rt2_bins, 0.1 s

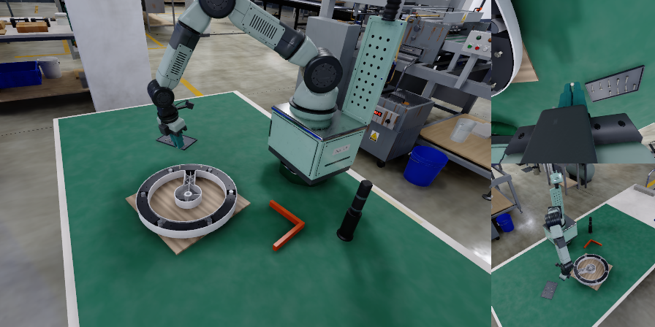R 394 -290 67, -23 -10 -97, 38 -92 1, 6. Camera 659 572 616, -45 -68 -58, -85 52 6

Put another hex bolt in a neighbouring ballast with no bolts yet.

0 134 135 129 133 115 128 255
